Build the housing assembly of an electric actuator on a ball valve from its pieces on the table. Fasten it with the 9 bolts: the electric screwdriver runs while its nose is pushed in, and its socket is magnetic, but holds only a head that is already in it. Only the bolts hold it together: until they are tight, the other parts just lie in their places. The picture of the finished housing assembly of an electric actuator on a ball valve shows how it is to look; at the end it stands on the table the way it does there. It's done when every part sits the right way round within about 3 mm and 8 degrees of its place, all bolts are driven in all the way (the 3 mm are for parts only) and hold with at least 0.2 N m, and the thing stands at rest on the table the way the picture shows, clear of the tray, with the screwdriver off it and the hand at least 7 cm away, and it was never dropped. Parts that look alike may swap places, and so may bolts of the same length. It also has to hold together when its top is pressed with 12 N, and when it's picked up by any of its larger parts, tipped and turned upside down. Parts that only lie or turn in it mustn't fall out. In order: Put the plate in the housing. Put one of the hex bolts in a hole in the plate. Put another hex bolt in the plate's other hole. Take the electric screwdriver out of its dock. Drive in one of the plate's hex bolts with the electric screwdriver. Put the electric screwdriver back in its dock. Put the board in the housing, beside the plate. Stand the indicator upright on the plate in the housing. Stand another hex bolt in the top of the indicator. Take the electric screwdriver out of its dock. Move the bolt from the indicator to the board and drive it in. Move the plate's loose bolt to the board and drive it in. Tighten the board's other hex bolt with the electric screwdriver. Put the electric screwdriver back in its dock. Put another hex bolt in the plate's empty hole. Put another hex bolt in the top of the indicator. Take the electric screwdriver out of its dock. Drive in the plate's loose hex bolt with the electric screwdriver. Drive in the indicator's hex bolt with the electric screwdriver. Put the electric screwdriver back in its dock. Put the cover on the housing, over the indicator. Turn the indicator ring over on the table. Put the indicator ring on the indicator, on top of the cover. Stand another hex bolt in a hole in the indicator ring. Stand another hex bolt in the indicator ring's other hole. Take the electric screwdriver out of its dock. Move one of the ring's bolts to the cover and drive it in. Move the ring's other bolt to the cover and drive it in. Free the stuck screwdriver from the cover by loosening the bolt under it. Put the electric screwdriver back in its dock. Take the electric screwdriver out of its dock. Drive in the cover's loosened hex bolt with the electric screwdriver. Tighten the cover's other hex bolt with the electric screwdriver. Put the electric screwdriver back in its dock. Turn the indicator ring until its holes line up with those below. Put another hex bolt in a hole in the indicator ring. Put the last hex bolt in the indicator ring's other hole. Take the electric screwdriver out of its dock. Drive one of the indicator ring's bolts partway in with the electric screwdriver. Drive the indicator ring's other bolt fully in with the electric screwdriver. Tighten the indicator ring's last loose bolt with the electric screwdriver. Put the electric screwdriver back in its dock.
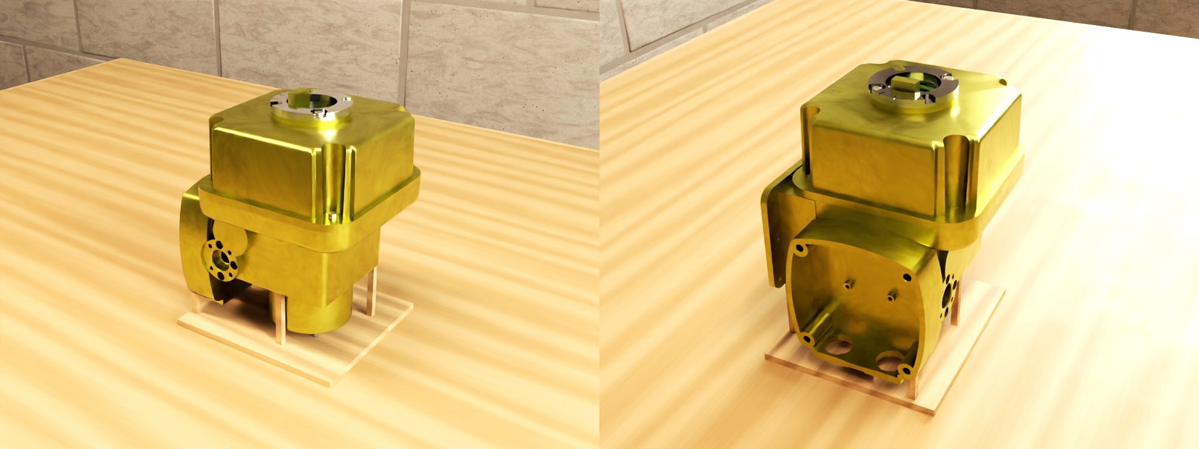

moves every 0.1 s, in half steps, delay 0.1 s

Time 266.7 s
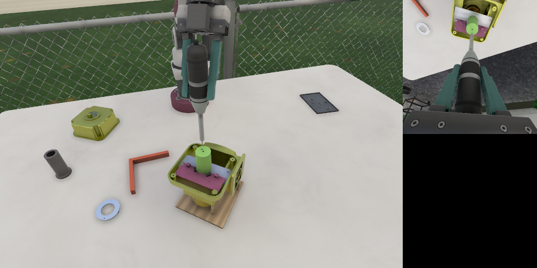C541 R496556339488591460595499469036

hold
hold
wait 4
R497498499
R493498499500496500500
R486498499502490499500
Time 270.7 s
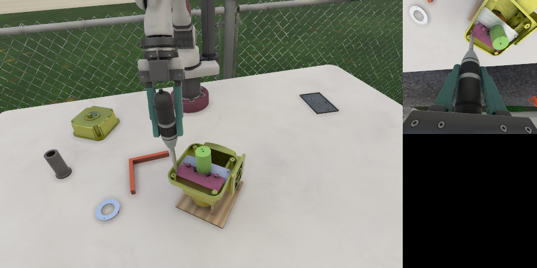C541 R480576337501590457600498499036

hold
R504500498
R504500500
R504500503
R498498505
R495498503
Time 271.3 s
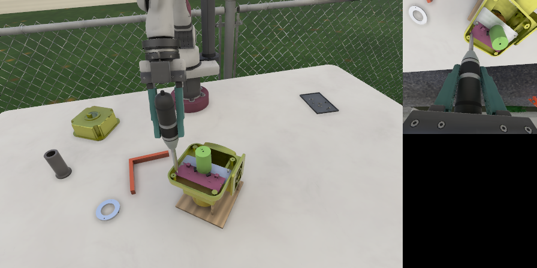C541 R481576337501590457600499499036

R495498498
hold
R500496496
hold
R504498498
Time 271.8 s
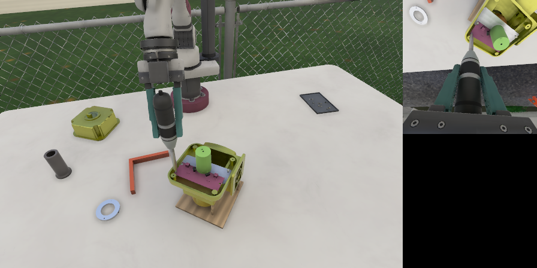C541 R480576336501591458600498499036

R503498501
R502498504
hold
R499498503
R498498501
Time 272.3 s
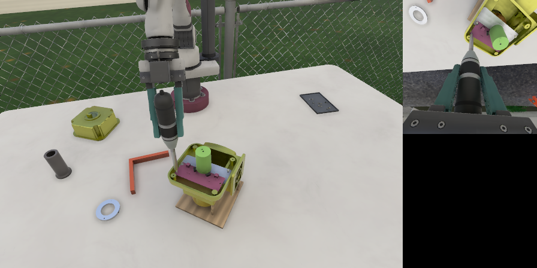C541 R481576337501590457600498499036

R497498499
hold
R499498498
R502498499
hold
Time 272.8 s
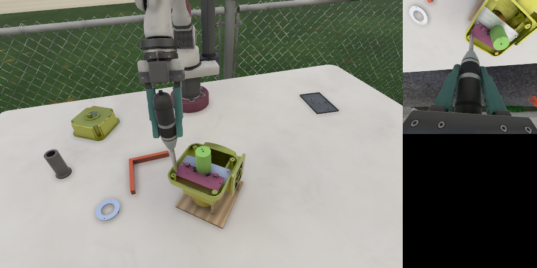C541 R480576337501590457600498499036

hold
R500500500
hold
R498502501
hold
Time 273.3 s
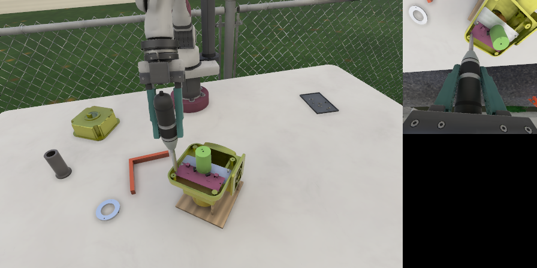C541 R481576336501590457600498499036

hold
hold
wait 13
R503498501
hold
R501498502
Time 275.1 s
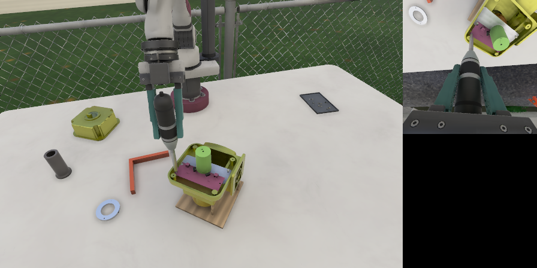C541 R481577337501590457600498499036

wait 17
R498498501
hold
R500500500
R500502500
R500502500
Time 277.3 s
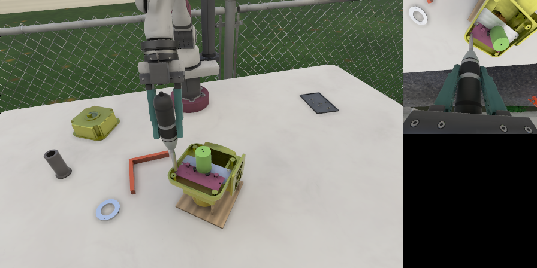C541 R481577337501590457600498499036

R500502500
R501504502
R501504502
R498506501
R498508501
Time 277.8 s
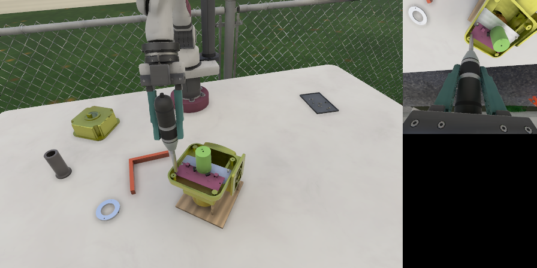C541 R481578337501590457600498499036

hold
R501506502
hold
R500506500
R500506500
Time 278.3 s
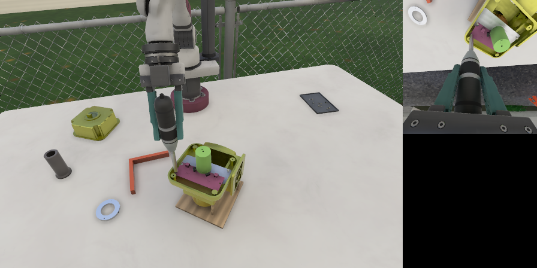C541 R480578337501590457600499499036

hold
hold
R501508502
hold
hold
